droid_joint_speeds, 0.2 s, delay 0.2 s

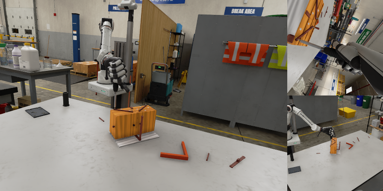R joints -46 20 108 -22 -33 -44, 587 579 314, 88 36 -30, -36 93 6, 0, tips 90 137 112, 31 55 103, 8 51 80, -17 53 71, -42 61 68. Torso joints 478. Base. Camera 1132 1136 503, -80 -52 -30, -56 82 10

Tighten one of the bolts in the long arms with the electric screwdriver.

[0.00, 0.02, -0.01, 0.01, -0.01, -0.01, 1.00, 0.000, 0.000, 0.000, 0.000, 0.000, 0.000, 0.000, 0.000, 0.000, 0.000, 0.000, 0.000, 0.000, 0.000, 0.000, 0.000, 0.000, 0.000, 0.00]
